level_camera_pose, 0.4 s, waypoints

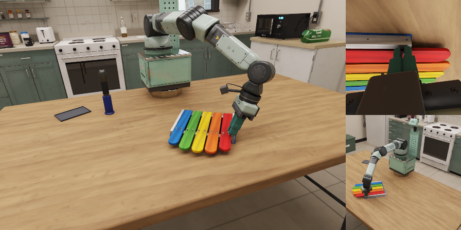R 202 387 662, -33 94 0, -1 0 -100, 6. Camera 431, -2 43 90, 100 4 0
R550597416467594500499500400006

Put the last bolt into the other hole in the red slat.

R550597416467594500499500400000
